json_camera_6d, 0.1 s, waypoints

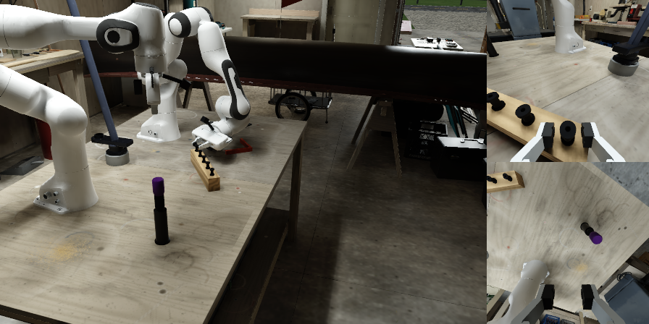R -261 -159 1219, -1 92 40, 21 39 -89, 31. L -198 -74 1817, -74 49 -46, -65 -32 69, 31. Camera 1511, 2 -92 -40
{"right": {"position": [-0.261, -0.159, 1.219], "rotation": [0.977, -0.072, 0.199, 0.211, 0.394, -0.895], "gripper": 0.031}, "left": {"position": [-0.198, -0.074, 1.817], "rotation": [-0.187, -0.811, -0.554, -0.647, -0.322, 0.691], "gripper": 0.031}}

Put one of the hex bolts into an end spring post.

{"right": {"position": [-0.260, -0.160, 1.219], "rotation": [0.977, -0.078, 0.198, 0.212, 0.389, -0.897], "gripper": 0.031}, "left": {"position": [-0.195, -0.085, 1.817], "rotation": [-0.188, -0.808, -0.559, -0.648, -0.325, 0.689], "gripper": 0.032}}
